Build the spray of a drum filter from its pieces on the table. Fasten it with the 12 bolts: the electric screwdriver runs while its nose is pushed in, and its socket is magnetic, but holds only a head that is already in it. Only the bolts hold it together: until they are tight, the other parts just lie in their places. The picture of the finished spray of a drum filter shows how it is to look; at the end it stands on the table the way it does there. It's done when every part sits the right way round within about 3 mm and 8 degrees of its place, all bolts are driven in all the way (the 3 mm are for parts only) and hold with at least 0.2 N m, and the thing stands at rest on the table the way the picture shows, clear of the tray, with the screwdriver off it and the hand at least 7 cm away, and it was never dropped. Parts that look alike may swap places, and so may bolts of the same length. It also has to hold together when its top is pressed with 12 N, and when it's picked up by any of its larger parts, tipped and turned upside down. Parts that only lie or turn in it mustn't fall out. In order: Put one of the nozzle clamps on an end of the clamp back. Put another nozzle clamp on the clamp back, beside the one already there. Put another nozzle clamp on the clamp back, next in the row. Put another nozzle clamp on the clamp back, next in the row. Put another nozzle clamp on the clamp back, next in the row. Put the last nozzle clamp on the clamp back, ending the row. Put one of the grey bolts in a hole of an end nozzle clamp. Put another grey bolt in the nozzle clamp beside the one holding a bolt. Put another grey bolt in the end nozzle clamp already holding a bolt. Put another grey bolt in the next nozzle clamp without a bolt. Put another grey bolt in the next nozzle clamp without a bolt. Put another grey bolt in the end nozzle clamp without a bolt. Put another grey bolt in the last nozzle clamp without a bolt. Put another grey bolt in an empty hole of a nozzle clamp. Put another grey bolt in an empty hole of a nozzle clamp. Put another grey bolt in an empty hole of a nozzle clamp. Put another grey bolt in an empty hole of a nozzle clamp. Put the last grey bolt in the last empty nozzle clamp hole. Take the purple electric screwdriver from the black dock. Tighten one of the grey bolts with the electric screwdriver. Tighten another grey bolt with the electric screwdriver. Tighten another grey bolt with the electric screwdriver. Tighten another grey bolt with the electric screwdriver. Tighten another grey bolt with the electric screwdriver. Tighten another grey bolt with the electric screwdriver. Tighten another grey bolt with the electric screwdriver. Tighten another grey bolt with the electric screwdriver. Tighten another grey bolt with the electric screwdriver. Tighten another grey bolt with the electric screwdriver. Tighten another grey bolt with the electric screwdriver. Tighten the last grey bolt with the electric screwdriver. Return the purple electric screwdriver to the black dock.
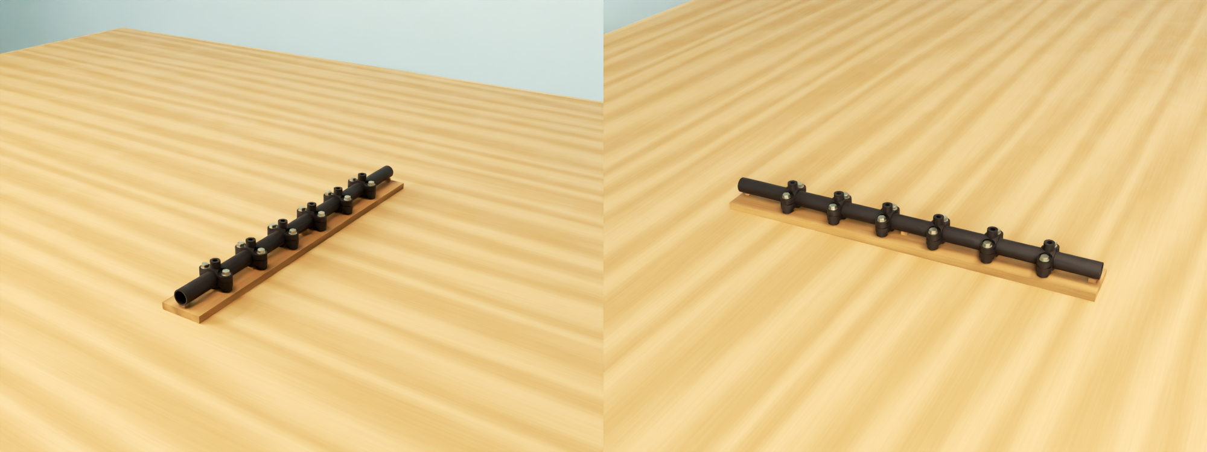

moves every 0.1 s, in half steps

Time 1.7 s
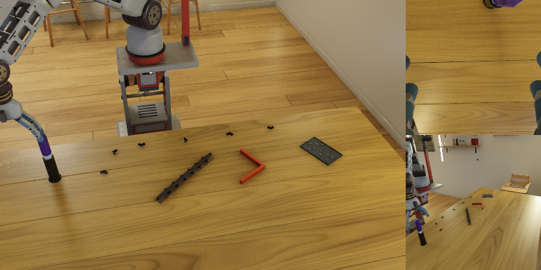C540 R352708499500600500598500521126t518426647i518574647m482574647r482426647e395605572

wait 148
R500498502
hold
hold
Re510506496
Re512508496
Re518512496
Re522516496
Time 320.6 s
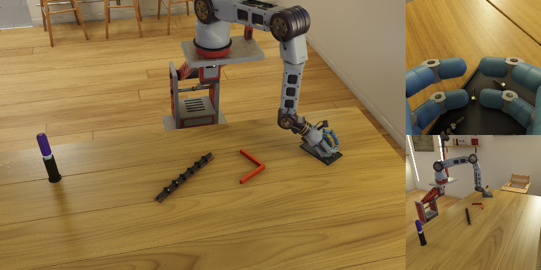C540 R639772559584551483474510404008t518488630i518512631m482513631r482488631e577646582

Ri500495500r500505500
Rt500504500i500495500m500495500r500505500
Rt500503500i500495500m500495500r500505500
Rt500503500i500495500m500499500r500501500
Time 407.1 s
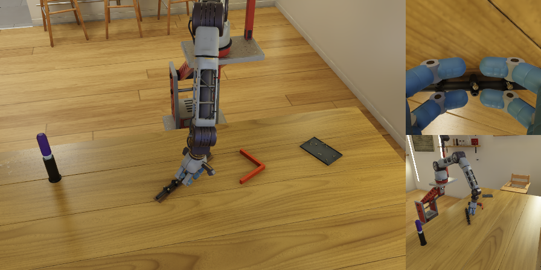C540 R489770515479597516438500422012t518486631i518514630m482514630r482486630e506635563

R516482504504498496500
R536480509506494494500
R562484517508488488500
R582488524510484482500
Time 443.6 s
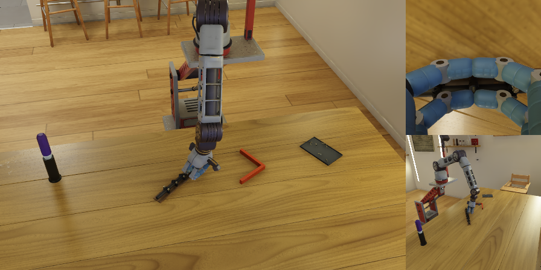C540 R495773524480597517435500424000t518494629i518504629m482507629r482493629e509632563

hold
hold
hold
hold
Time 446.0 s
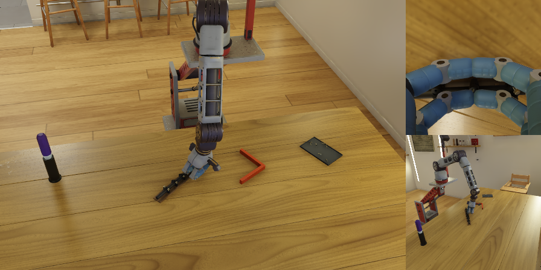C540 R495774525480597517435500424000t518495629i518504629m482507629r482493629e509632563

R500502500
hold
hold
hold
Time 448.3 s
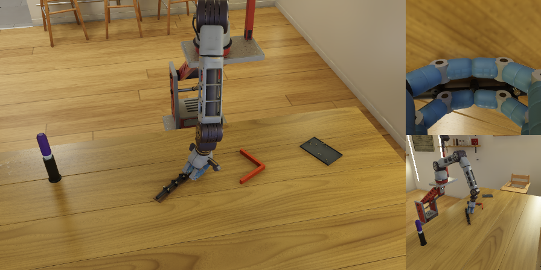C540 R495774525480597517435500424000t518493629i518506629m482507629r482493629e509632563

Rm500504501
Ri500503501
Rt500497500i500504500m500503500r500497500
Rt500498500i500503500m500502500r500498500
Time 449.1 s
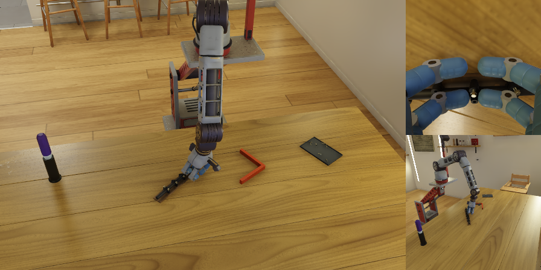C540 R495774525480597517435500424009t518487631i518513631m482513630r482487630e509632563

Ri500502500
hold
hold
hold
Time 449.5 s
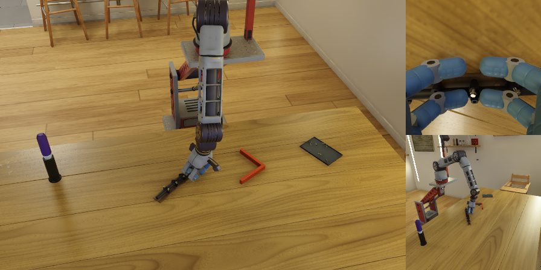C540 R495774525480597517435500424011t518486631i518514631m482514630r482486630e509632563

hold
hold
hold
hold
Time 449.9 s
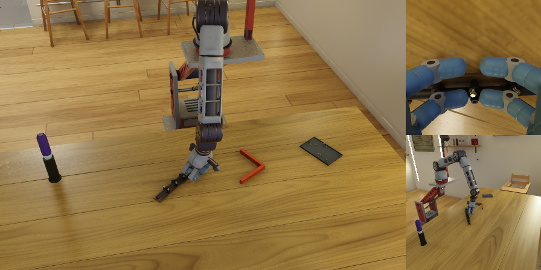C540 R495774525480597517435500424011t518486631i518514631m482514630r482486630e509632563

hold
hold
hold
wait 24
R500494500
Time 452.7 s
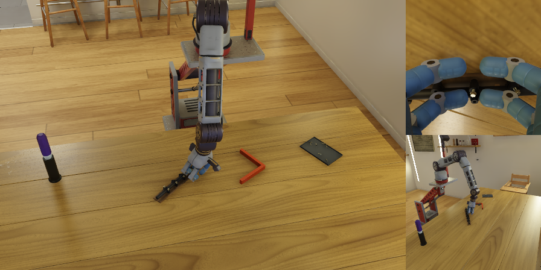C540 R495774525480597517435500424011t518486631i518514631m482514630r482486630e509632563

R504488500500502502500
R514480504500504504500
R530478511500508508500
R552476517498514516500
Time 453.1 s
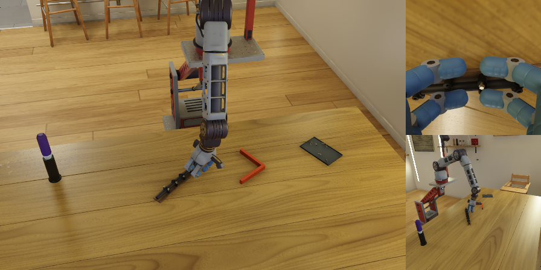C540 R499770526477596517432497427011t518486631i518514631m482514630r482486630e512630564

R572480521494520522500
R590488528489524528500
R597494532485524530500
R603498534481524532500
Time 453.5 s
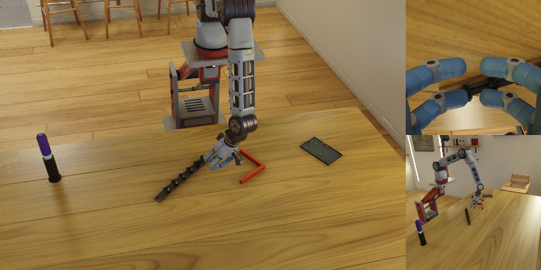C540 R516768532462591514424478439011t518486631i518514631m482514630r482486630e529627566

R603496534475522530500
R603496534469520529500
R603494534464518525500
R603494536460516523500
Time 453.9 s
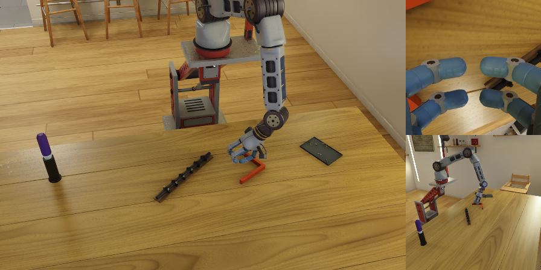C540 R536766538446584501423452458011t518486631i518514631m482514630r482486630e551628572

R605492538456514519500
R605492540454512513500
R605494540450512507500
R607496538446510503500
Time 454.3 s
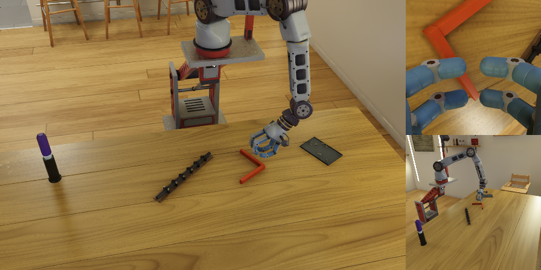C540 R557765545438576480426435483011t518486631i518514631m482514630r482486630e572629584

R609496538444508497500
R607492536444506491500
R605494536444506485500
R603498536442504479500
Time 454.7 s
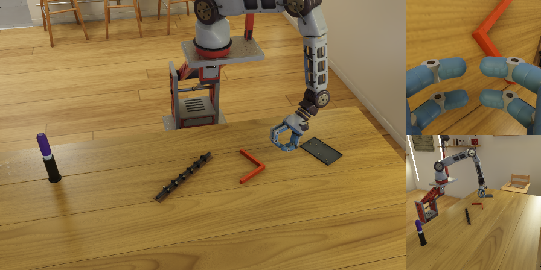C540 R579763552442567454421440511011t518486631i518514631m482514630r482486630e589631599

R601502538445504471500
R599502538447502465500
R599504538449502459500
R597508538453502455500
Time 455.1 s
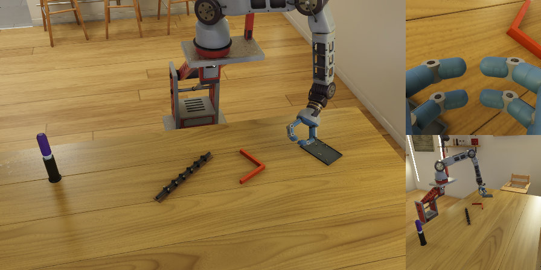C540 R600763559457559432410469530011t518486631i518514631m482514630r482486630e602636613

R591510538459502455500
R573514533469500461500
R554516527477500470500
R530514517486500480500
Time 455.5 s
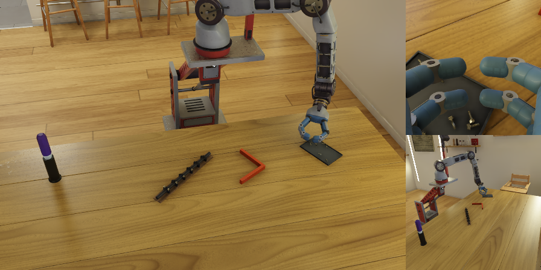C540 R614766565470552420406498535011t518486631i518514631m482514630r482486630e608641624

R516510508494500490500
hold
hold
hold
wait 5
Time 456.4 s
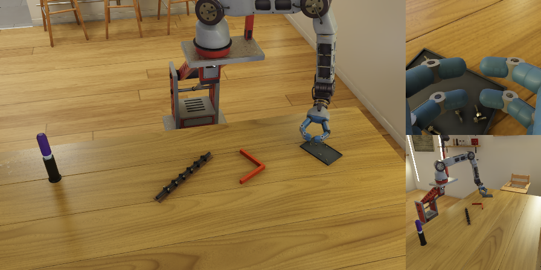C540 R615767565471552420406501535011t518486631i518514631m482514630r482486630e609643625

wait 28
R500502502500496500500
R500506504500488502500
R500510506500482502500
R502512508500480502500
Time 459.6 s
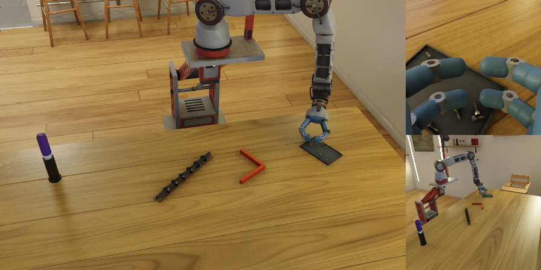C540 R615768566476552418404500528011t518486631i518514631m482514630r482486630e610643626

R502510508500478504500
R502510508500478504500
R500508508502476504500
R500508510502474504500
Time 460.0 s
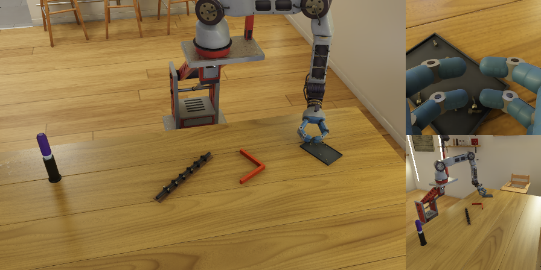C540 R616770567488552415401498513011t518486631i518514631m482514630r482486630e610644626

R500506506500478504500
R502508502
R500508500
R500506500
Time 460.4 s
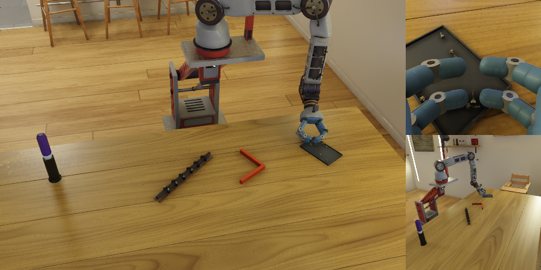C540 R616771568495551414400496503011t518486631i518514631m482514630r482486630e610645626

R500504502
R502502500
R500504500
hold
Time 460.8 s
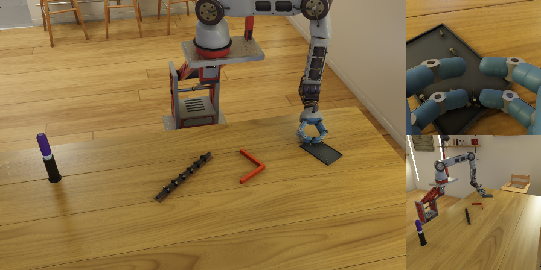C540 R616772568495551414400496503011t518486631i518514631m482514630r482486630e610645626

R500504500
R502504500
hold
R500500500r500499501
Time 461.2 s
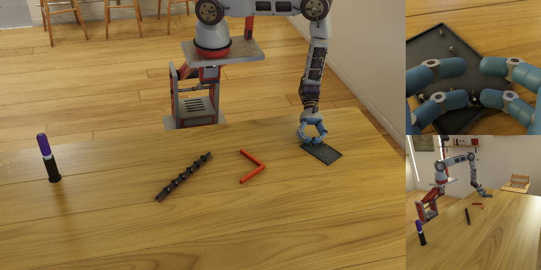C540 R616772568495551414400496504011t518486631i518514631m482514630r482487630e610646626

Rm500500501
hold
Rr500499501
hold
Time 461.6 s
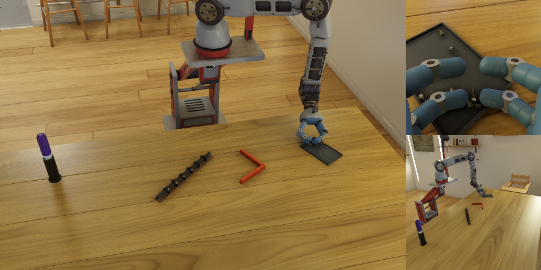C540 R616772568495551414400496503012t518486631i518514631m482514631r482486631e610646626

hold
hold
hold
Rr500499500
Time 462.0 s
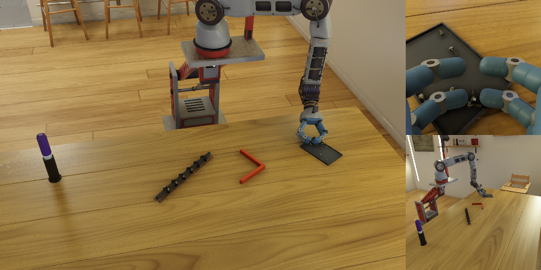C540 R616772568495551414400496503012t518486631i518514631m482514631r482486631e610646626

Rt500504500i500496500m500496500r500503500
Rt500505500i500495500m500495500r500505500
Ri500495500m500495500r500505500
Rt500504500i500495500m500494500r500505500
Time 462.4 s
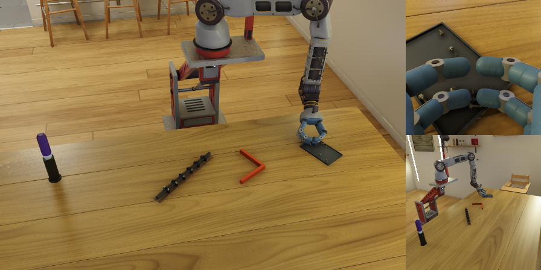C540 R616772568495551414400496503003t518491631i518510631m482510631r482490631e610646626

Rt500503500i500495500m500494500r500505500
Rt500504500i500495500m500499500r500501500
Rt500499499i500499499m500498498r500502499
Rt500501498i500496497m500495496r500505497
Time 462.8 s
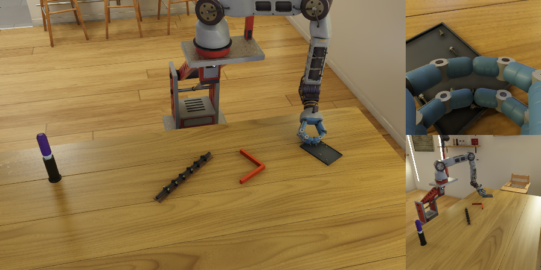C540 R616772568495551414400496503000t518493631i518506631m482508631r482492631e610646626

Rt500502497i500495496m500494496r500506496
Rt500503498m500494497
R500500500500492500500m500493497r500506497
R500500502500478498500t500503498i500495497m500493496r500507496
